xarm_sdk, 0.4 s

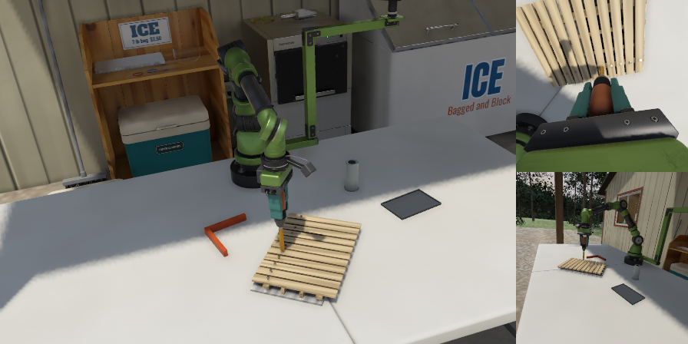R 462 -56 921, 1 1 -100, 79 -61 0, 33. Camera 1477 -346 1622, -85 20 -49, 27 96 -8
arm.set_servo_cartesian([461.6, -56.3, 921.5, -180.0, -0.6, 52.6])
arm.set_gripper_position(297)

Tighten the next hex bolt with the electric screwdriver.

arm.set_servo_cartesian([461.7, -56.5, 914.8, -180.0, -0.6, 52.6])
arm.set_gripper_position(0)
